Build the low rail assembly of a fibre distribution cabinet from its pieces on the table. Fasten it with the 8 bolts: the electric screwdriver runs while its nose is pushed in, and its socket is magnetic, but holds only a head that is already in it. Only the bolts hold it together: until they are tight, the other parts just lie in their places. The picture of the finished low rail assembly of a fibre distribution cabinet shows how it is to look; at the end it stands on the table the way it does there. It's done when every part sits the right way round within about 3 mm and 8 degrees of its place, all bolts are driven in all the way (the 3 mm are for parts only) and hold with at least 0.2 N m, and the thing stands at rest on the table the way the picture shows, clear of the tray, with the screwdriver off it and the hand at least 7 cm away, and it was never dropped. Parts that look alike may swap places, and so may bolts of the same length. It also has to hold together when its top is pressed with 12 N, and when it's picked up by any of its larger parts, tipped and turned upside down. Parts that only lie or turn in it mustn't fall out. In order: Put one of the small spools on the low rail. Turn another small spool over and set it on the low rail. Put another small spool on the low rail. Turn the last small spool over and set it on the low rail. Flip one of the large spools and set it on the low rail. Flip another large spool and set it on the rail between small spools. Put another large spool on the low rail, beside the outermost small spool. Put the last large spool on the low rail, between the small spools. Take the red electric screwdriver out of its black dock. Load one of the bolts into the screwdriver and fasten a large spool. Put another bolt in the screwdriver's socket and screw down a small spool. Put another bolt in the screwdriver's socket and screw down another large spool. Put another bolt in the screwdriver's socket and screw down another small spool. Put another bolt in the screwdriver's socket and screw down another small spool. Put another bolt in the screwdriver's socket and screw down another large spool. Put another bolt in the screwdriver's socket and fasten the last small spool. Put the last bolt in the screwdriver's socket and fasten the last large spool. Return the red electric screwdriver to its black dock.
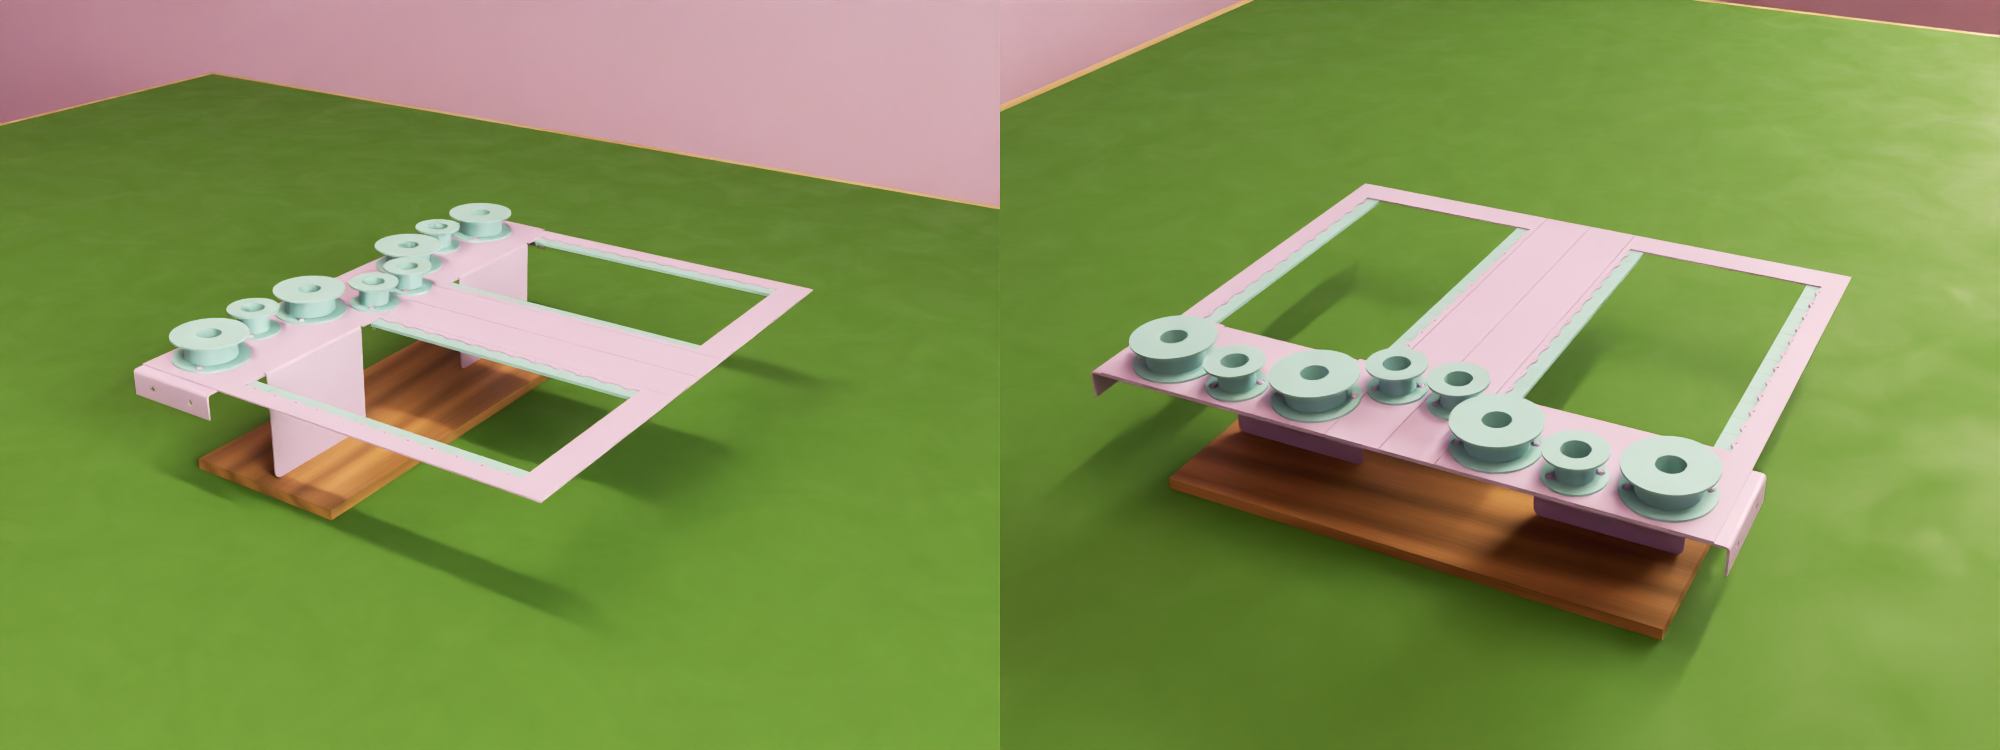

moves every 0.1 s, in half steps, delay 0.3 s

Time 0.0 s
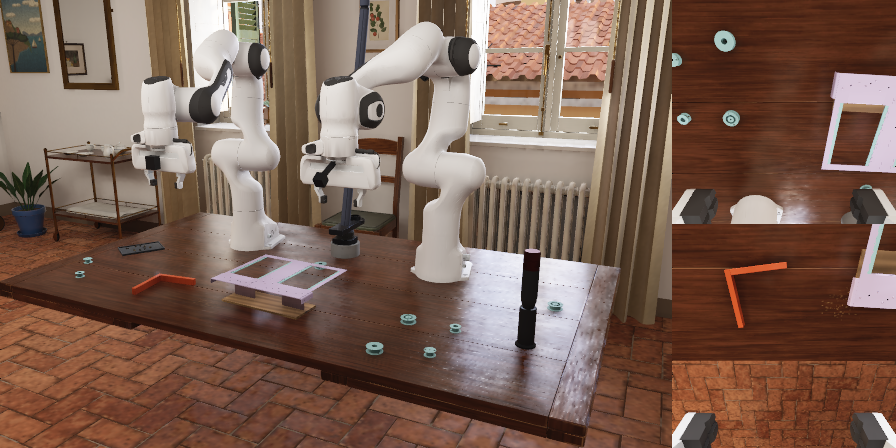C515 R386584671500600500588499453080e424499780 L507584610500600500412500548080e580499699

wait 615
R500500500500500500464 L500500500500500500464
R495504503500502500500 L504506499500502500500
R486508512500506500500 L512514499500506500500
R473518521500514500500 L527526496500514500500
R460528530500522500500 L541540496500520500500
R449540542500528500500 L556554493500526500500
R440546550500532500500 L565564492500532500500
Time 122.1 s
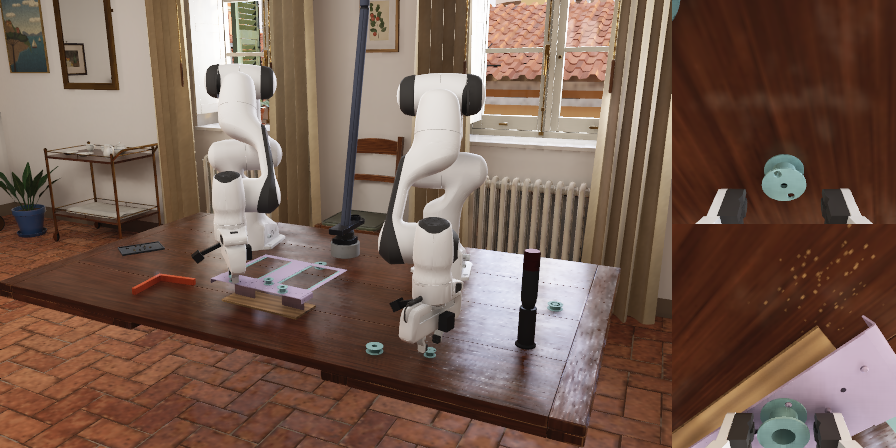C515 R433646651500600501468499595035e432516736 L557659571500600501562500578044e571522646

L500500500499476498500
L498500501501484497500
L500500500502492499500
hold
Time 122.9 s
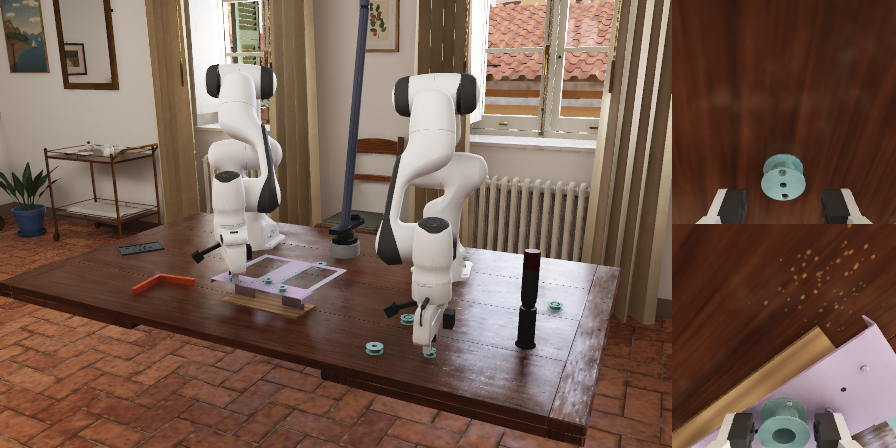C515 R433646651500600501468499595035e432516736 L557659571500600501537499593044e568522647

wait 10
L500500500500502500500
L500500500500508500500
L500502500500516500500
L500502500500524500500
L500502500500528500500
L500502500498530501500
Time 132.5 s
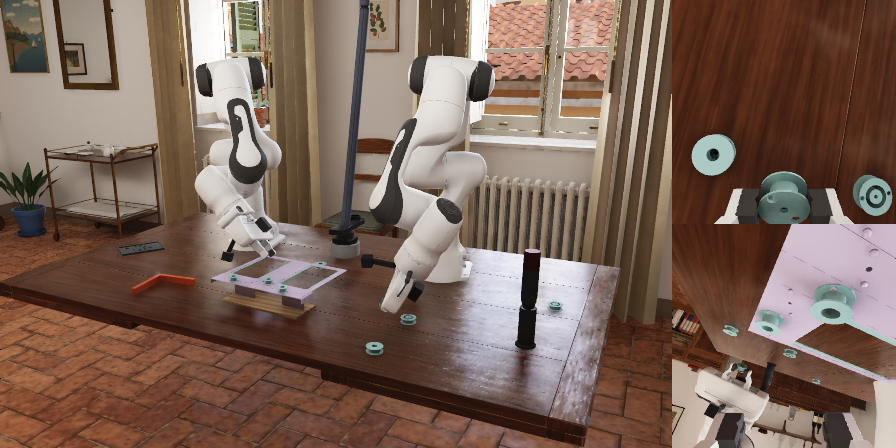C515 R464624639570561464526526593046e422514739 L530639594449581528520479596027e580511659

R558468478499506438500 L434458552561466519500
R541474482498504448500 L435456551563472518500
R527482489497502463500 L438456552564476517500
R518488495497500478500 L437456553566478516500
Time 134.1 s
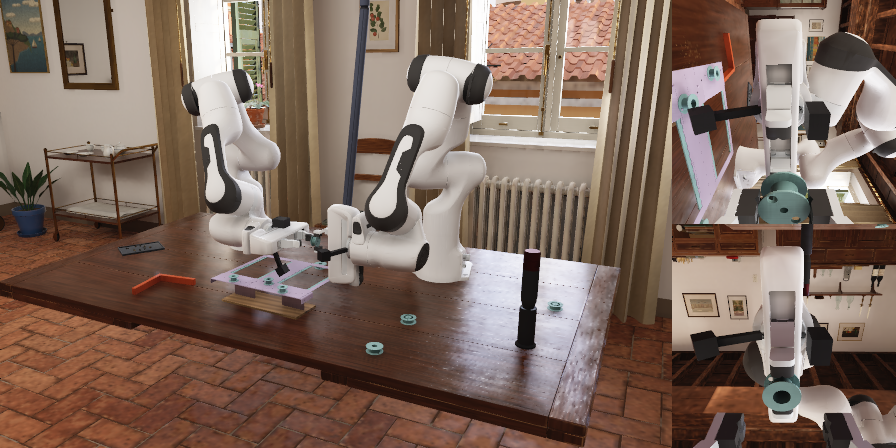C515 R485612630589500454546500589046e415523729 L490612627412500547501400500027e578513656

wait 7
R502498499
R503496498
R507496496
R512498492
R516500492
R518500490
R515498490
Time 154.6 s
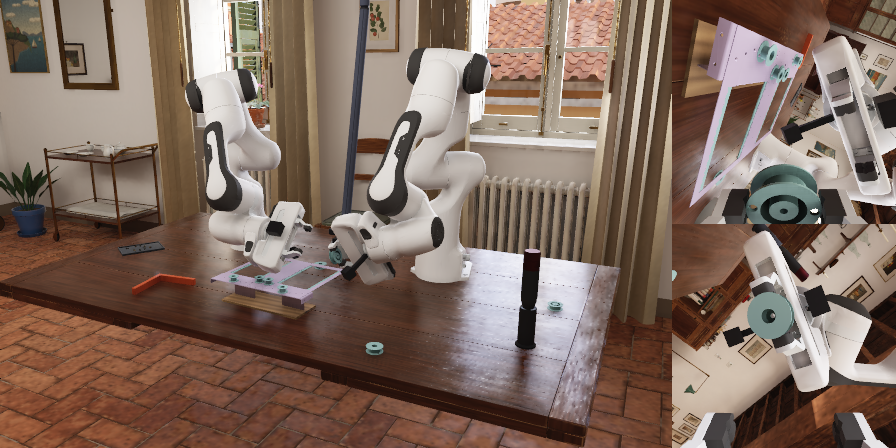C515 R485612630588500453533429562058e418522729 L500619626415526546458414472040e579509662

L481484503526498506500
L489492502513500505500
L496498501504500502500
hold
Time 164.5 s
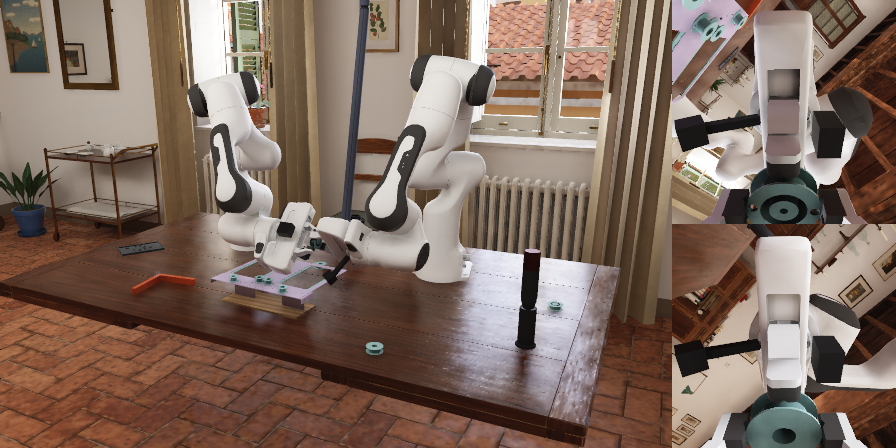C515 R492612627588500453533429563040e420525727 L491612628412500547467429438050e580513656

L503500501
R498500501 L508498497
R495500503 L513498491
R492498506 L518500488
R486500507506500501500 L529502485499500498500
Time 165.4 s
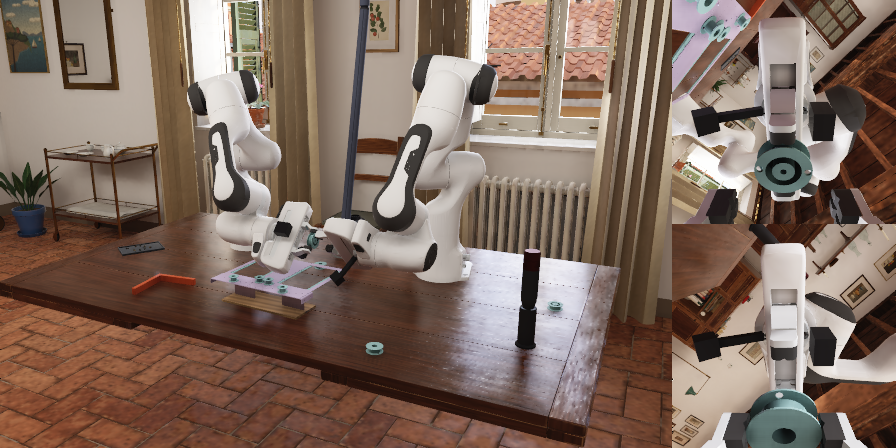C515 R489612628588503453533427559040e420523729 L497612624412502547466428439055e582513657

R445526525566512511500 L598506477479502480500
R442528525571516512500 L606506479478502479500
R441528523569520513500 L607506483475504478500
R438526523568524514500 L608508488475504478500
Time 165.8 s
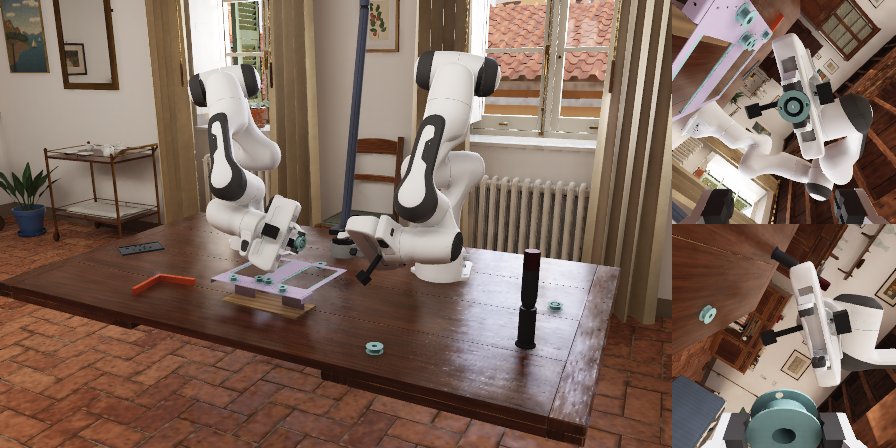C515 R478616633585525453540412525040e420517735 L515613620413517546458426448057e585508664

R439524524566528516500 L606506489477504477500
R440524526563534518500 L607504490479506476500
R441524528558536518500 L606502496480506477500
R441524528556540518500 L605502499478506479500
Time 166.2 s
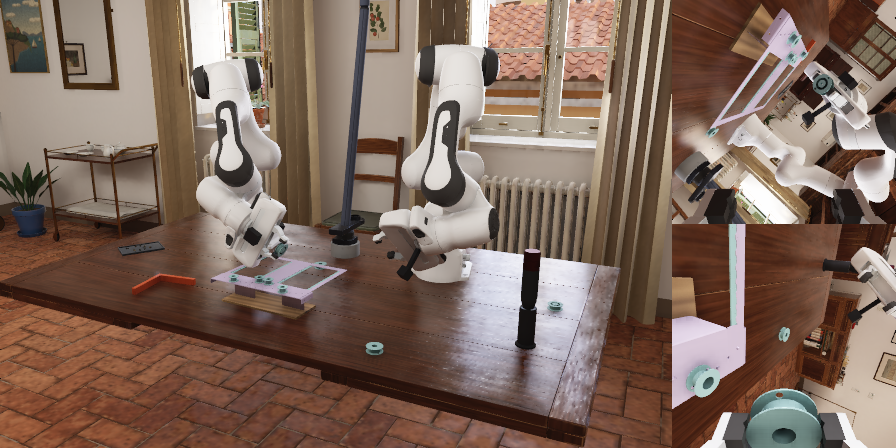C515 R465622639573555460547417471040e422513741 L538614617418538543445426462057e586504673

R443524527552542520500e523490516 L603502495478506479500
R446524527549544522500 L602506494480506477500
R441524528546548525500e531494513 L598516499482508476500
R437524528543552524500e534496511 L596528503482508476500
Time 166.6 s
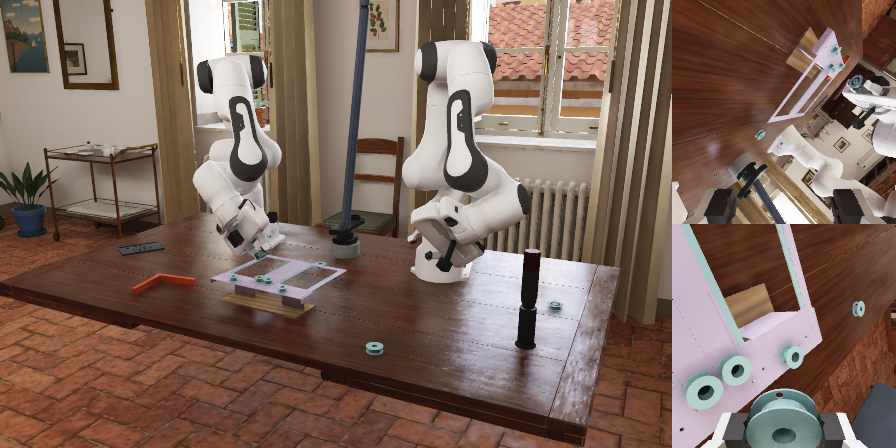C515 R452627645554579470540444428040e425510745 L561614616427557538433430475057e587501681

R438524530541554528500e536498507 L595538505480508477500
R438524530537554530500e534502504 L597544507480508477500
R441524528531554532500 L596544510482508476500
R445524525526550531500 L596544513483508475500
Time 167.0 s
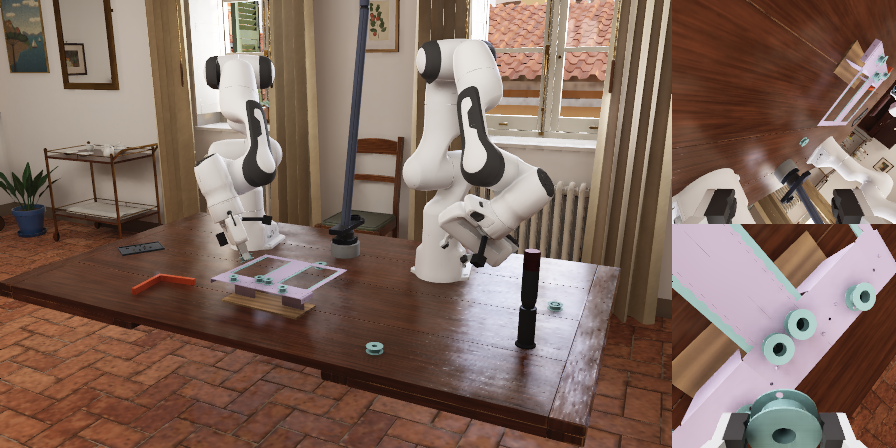C515 R439632651530594483514478403040e431509747 L582620616439573532421439488057e588501684

R456522520521540527500 L596542517483508475500
R470520516513528520500 L595544523482508476500
R484518508508514512500 L593546524482510476500
R493516504503506505500 L592550525483510475500
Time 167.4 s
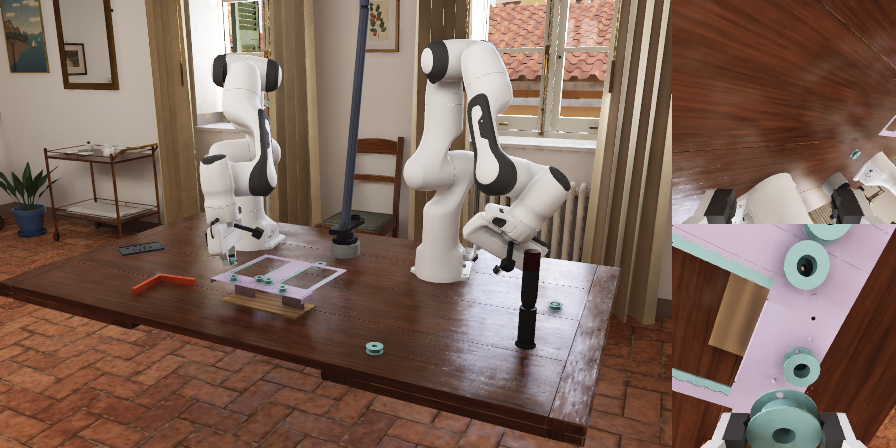C515 R427637656505600496480497402040e436510746 L602629619454585525412452500057e591501684

R498510501 L593552526485508474500
L596552527484508472500
R500502500 L595550530484510472500
L595548533484510472500
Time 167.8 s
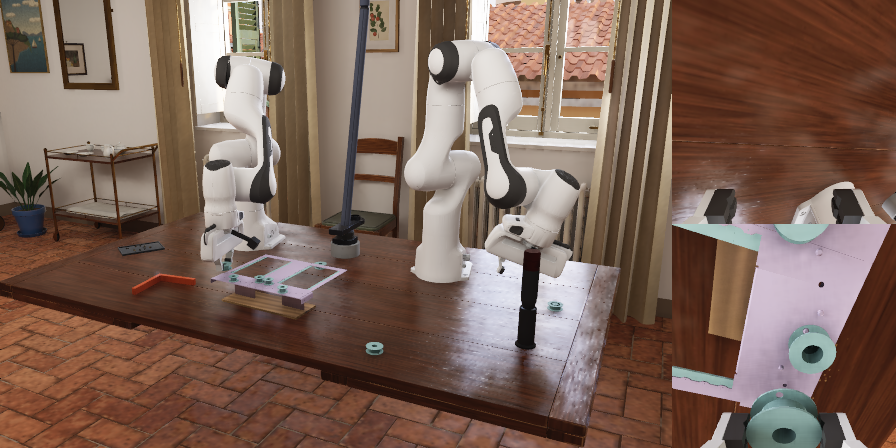C515 R425640658500600499473499404040e438512744 L622639624470594516406468511057e596502682

L591546535485510474500
L582544532486510476500e550522478
L563540525489508481500
L541536518491504487500
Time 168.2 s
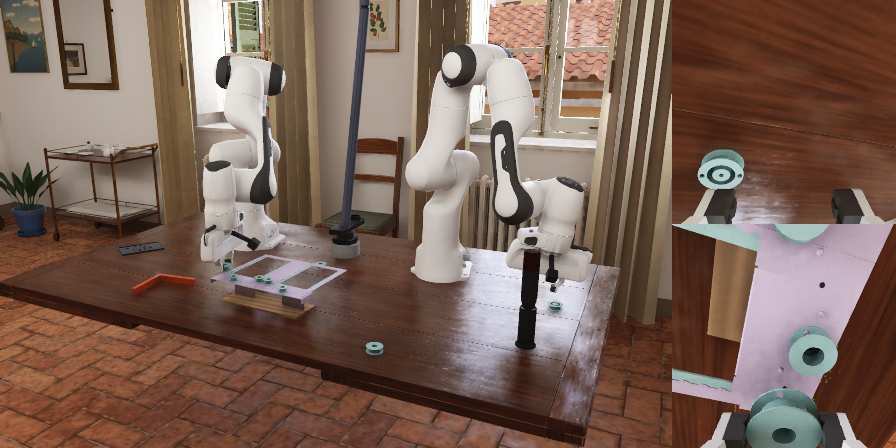C515 R425640658500600499473499404040e438512744 L644650631491599505403490522057e604505677

L521530510494502492500
R500500500 L508522504
L503514501
L500508500
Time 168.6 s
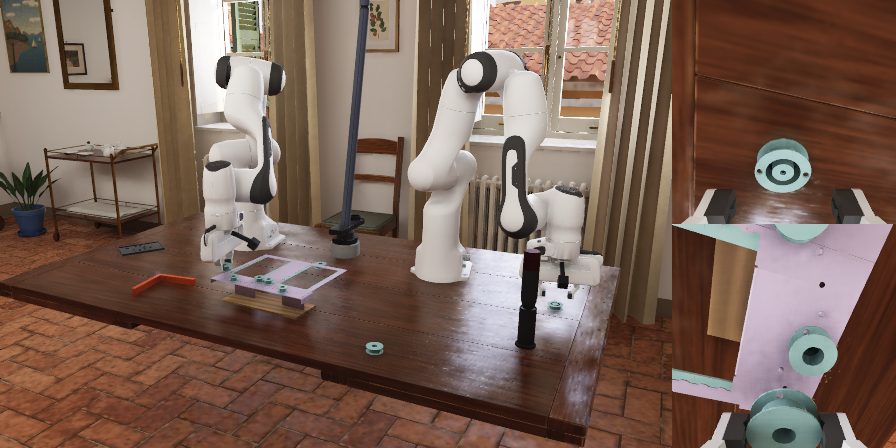C515 R425640658500600499473499404040e438512744 L652657634498600500403498526057e612509673

hold
hold
hold
hold
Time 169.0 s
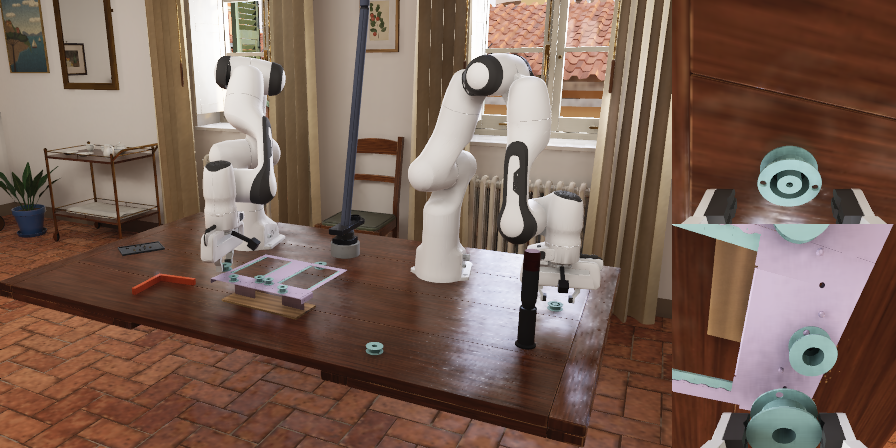C515 R425640658500600499473499404040e438512744 L652659634499600500403499526057e614511671

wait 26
R500502500 L500502500
R499504498 L498504501
R497510499 L497508502
R497516499 L497512502
R500520500 L498514501
R500518500 L500514500
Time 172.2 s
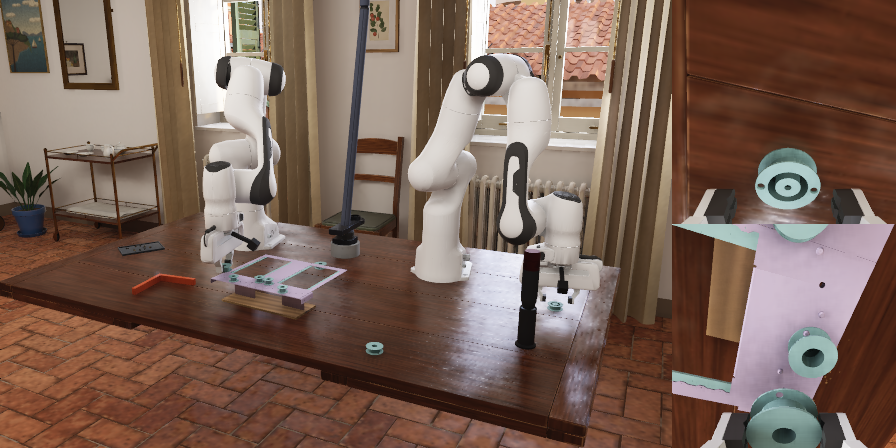C515 R425642657500600499473499404040e439512743 L652660635499600500403499526057e614511671

R500516500 L500512500
R500512500 L500508500
R500508500
R500506500500500500515 L500500500499500498479
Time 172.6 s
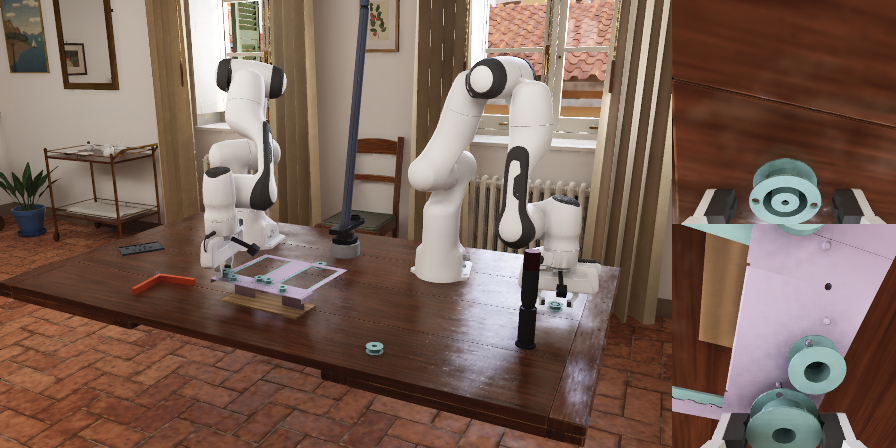C515 R425645657500600499473499404040e439514740 L652662635499600500403499526057e616513669

R500504500500500500508
hold
hold
hold
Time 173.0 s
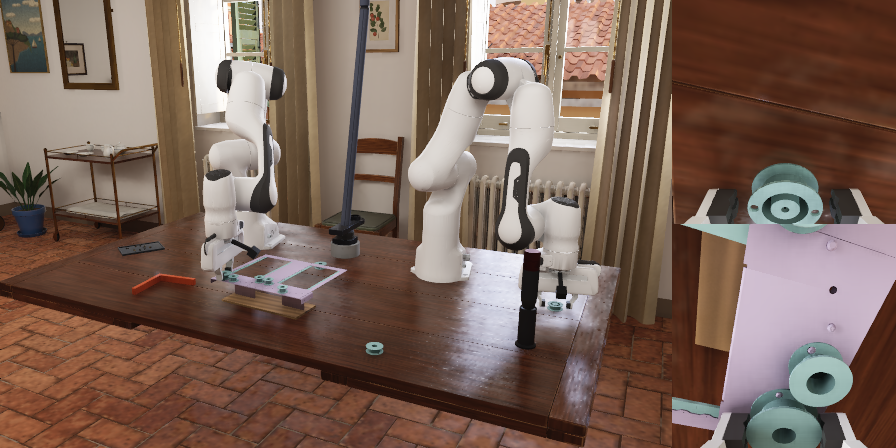C515 R425646657500600499473499404046e440515740 L651663635500600499403500526040e617513668

L500500500500500500495
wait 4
Re486498500
hold
hold
hold
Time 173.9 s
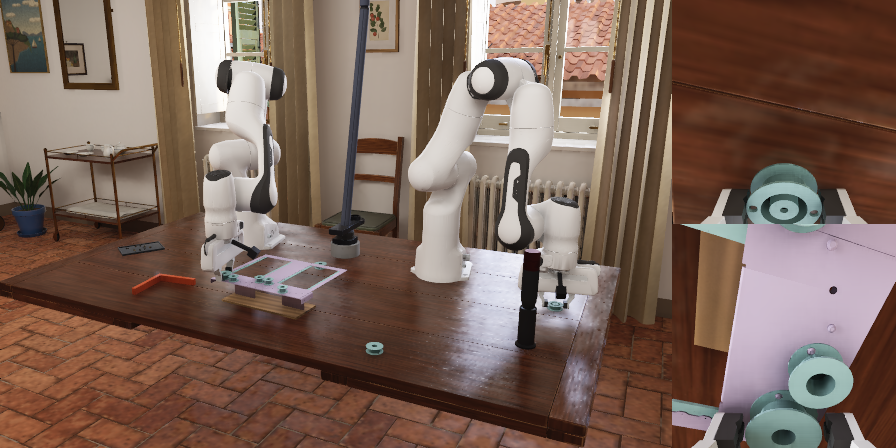C515 R425647657500600499473499404048e439515739 L651663635500600499403500526040e617513668

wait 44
R500498500 L502500499
R500494500 L502498499
R499486498 L502496499
R499476498 L500492500
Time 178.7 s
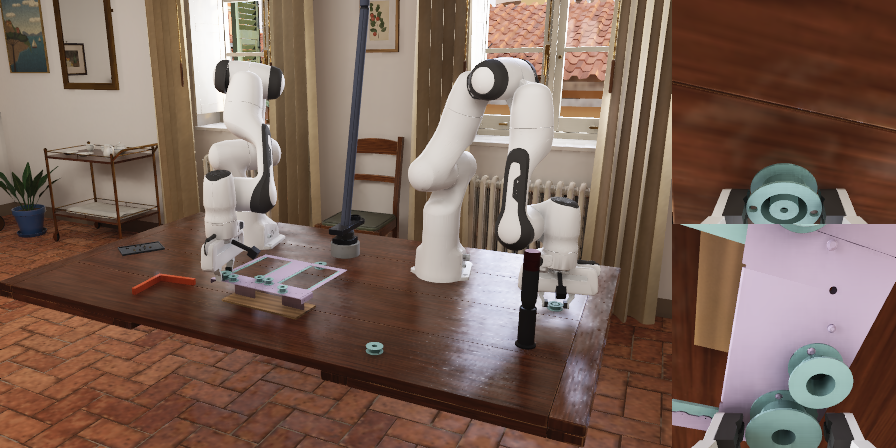C515 R425647657500600499473499404048e438515739 L651663635500600499403500526040e617513668

R508466494499502496500 L494484499501498502500
R520462491500506486511 L488476496501498504500
R539462483501510473500 L472466487501496509500
R559464472501514458500 L455456480503492515500
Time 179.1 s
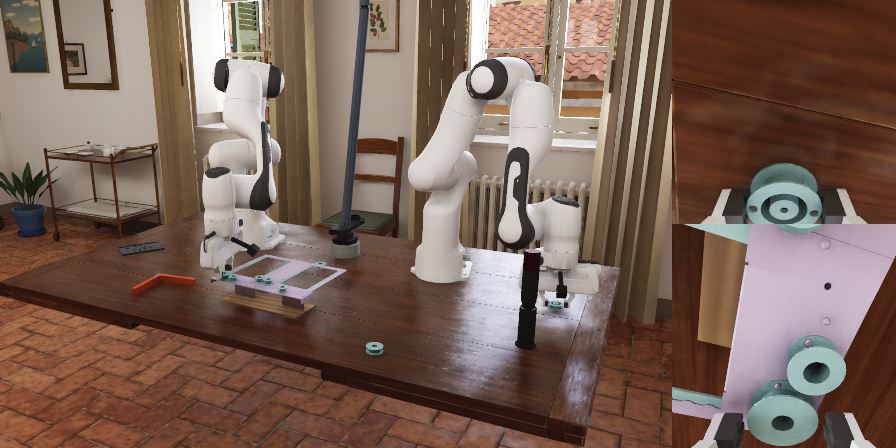C515 R425643657500600499473499404048e437513742 L652662635499600499403500525040e615512670

R575464461503518445500 L437454468503488522500
R582462454504522435500 L424458462504484527500
R589460449508524429500 L410464460505482528500
R595456448508522427500 L400468459506482530500
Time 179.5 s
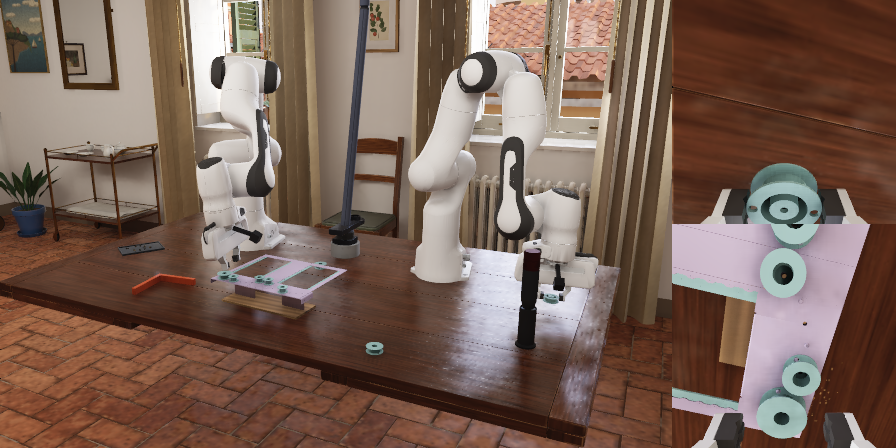C515 R437634652529596499464509407048e433512743 L642653630489599500402489519040e607507676

R595456448512520424500 L395472463507482532500
R592456450514518425500 L395472467507484532500
R588456452517514426500 L396470471507484532500
R587452451517512426500 L397470476510484532500
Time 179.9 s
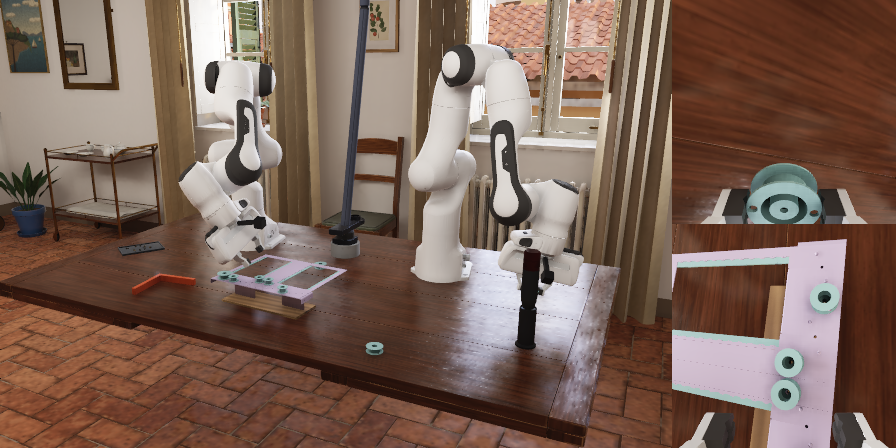C515 R455627642567574496460532414059e430516736 L625647623472596502404472506040e599504679

R581460455516510431500 L398472477510484532500
R569468463515508439500e493552454 L398472477510486532500
R551476472512506453500 L397472480510486529500
R534484482509504467500 L392472484512486528500
